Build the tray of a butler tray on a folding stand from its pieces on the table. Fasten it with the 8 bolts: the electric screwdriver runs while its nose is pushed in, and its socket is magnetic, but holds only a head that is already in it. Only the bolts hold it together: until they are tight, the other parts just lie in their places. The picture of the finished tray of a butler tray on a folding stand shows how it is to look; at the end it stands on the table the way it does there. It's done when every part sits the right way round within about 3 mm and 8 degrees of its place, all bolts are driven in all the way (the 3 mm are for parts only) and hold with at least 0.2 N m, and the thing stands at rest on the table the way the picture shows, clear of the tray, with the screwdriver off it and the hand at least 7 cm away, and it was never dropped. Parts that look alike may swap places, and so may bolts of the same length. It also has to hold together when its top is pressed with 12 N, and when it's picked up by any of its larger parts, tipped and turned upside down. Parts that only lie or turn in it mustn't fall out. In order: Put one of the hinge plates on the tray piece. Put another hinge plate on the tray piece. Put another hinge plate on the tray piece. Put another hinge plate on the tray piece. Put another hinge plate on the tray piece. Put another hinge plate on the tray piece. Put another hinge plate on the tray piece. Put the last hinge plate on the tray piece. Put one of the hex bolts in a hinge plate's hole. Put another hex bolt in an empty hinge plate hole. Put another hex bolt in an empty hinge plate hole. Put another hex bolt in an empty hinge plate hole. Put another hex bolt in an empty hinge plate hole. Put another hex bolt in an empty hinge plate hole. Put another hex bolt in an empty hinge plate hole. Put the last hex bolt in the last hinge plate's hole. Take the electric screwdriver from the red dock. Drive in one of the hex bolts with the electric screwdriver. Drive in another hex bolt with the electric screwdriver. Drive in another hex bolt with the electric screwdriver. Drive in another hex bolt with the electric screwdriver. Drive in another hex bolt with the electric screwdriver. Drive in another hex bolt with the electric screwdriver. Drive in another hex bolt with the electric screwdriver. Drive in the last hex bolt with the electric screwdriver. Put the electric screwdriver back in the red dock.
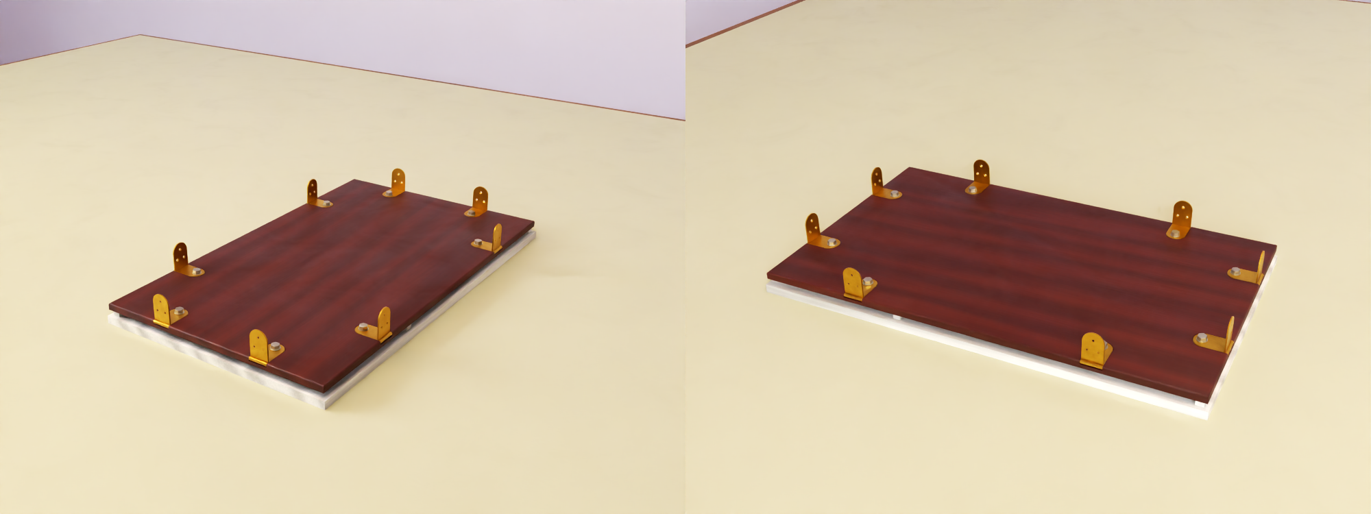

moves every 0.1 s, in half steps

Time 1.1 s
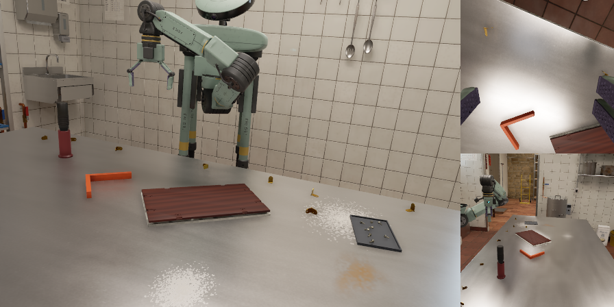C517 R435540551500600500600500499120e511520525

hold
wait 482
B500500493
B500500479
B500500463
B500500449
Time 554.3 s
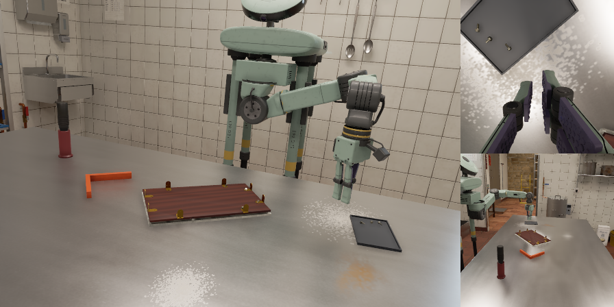C517 R581585447499600500423499436011e606524534

R529512496500460500500
R527512497501460497500
R525512498501460497500
R523512496500462500500
R523514498498462501500
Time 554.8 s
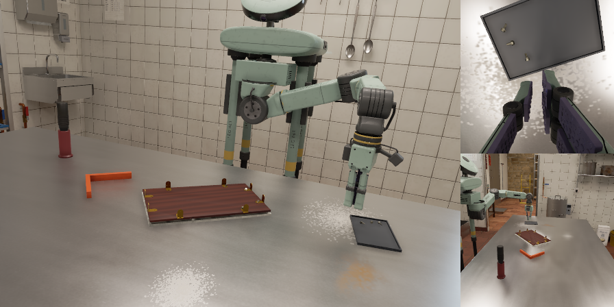C517 R588588446499600500451500413011e606524534

R523518498500460500500
R524520500499460498500
R522520499499464498500
R520516500500470500500e505510502
R513510499500480500500
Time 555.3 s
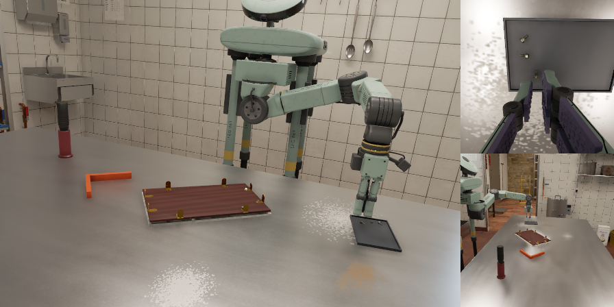C517 R593593446500600500481500402011e607525535

hold
hold
hold
hold
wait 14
R504508500500502500500
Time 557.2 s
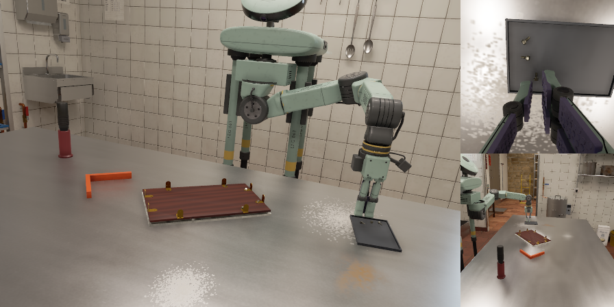C517 R594593446500600500483500401011e607526535

R511520500
R513528499500504500500
R508528499
R504522500
R501516502
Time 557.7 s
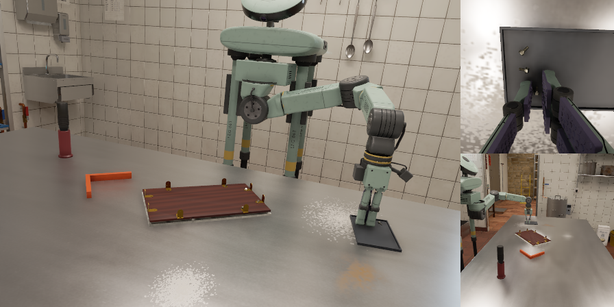C517 R596600446500600500481500402011e608529535

R501510502
hold
hold
R500504500500500500494
R500504500500500500494
R500504500500500500495
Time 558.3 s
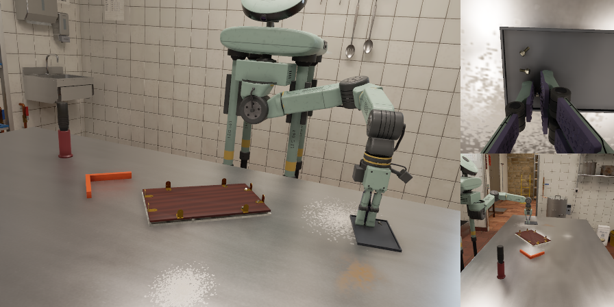C517 R596600446500600500481500402007e609529535

hold
hold
hold
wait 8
R498498501
R497482499
